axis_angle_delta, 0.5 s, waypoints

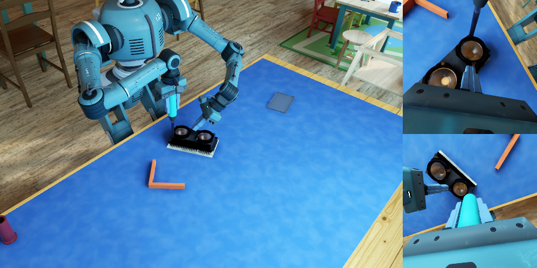R 364 -103 194, 1 0 -100, -16 -99 0, 33. L 406 -16 68, -36 -53 -77, -83 55 0, 0. Base. Camera 1230 -883 1056, -51 56 -65, 73 68 2

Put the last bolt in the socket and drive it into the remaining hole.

right position: 0.1 0.0 0.3; rotation: 0.52 -0.75 -0.40 0.1; gripper: 0.0
left position: -0.1 0.0 -0.5; rotation: 0.91 0.37 -0.19 0.3
base: 0.0 0.0 0.0
